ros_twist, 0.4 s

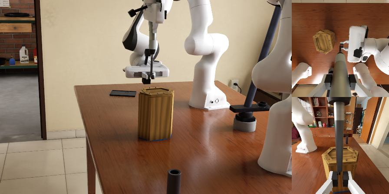R 425 -116 230, 0 100 -9, 100 0 1, 9. L 424 -105 439, 1 0 -100, 0 -100 0, 31. Camera 859 1435 626, -25 -92 -29, -97 25 3

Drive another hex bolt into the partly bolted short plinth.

right_twist: {linear: {x: -0.001, y: -0.018, z: 0.002}, angular: {x: 0.00, y: 0.00, z: 0.00}}
right_gripper: {position: 0.009}
left_twist: {linear: {x: 0.000, y: 0.000, z: 0.000}, angular: {x: 0.00, y: 0.00, z: 0.00}}
left_gripper: {position: 0.022}
